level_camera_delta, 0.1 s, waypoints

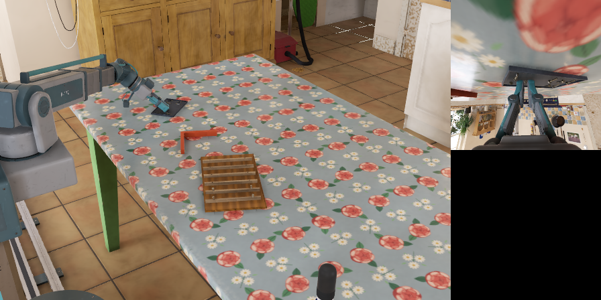R -258 892 1912, 70 71 6, -8 0 100, 6. Base. Camera 914, -1 50 87, 100 2 0

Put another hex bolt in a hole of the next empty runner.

R499489501500501501499 B500500500
